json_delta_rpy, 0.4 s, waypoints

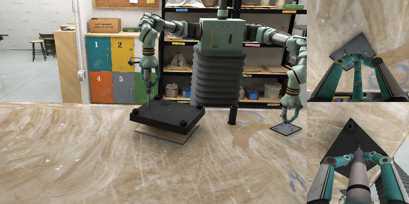R 584 -450 242, 2 2 -100, -97 26 -1, 23, tips 0 -18 145, 20 11 146, -15 8 146. L 589 267 60, 0 0 -100, 51 -86 0, 0, tips 0 4 146, 4 -1 146, -5 -4 146. Base. Camera 1805 -383 641, -93 -3 -38, -4 100 1

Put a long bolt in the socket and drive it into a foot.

{"right": {"position": {"x": -0.6, "y": 2.0, "z": -24.3}, "rotation": {"roll": 0.0, "pitch": 0.1, "yaw": 0.0}, "grip": 0.15, "thumb": {"thumb_x": 1.0, "thumb_y": 28.0, "thumb_z": -18.0}, "index": {"index_x": -41.0, "index_y": -24.0, "index_z": -34.9}, "middle": {"middle_x": 36.9, "middle_y": -15.1, "middle_z": -29.0}}, "left": {"position": {"x": -0.8, "y": 1.0, "z": 0.2}, "grip": 0.36, "thumb": {"thumb_x": 0.0, "thumb_y": -30.8, "thumb_z": -24.4}, "index": {"index_x": -36.1, "index_y": 19.8, "index_z": -38.0}, "middle": {"middle_x": 37.6, "middle_y": 22.5, "middle_z": -39.0}}, "base": {"forward": -0.1, "left": 0.2, "turn_left": 0.0}}
